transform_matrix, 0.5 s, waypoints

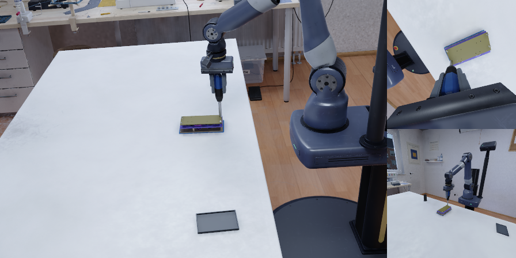R 418 -114 148, -1 -1 -100, 99 -16 -1, 28. Base. Camera 447 1427 900, 4 -86 -51, -100 0 -8
matrix: 0.156 0.988 -0.012 0.418 0.988 -0.156 -0.006 -0.114 -0.007 -0.011 -1.000 0.148; gripper: 0.028
base: 0.000 0.000 0.000

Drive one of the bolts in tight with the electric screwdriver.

matrix: 0.157 0.988 -0.009 0.418 0.988 -0.157 0.006 -0.113 0.004 -0.009 -1.000 0.142; gripper: 0.000
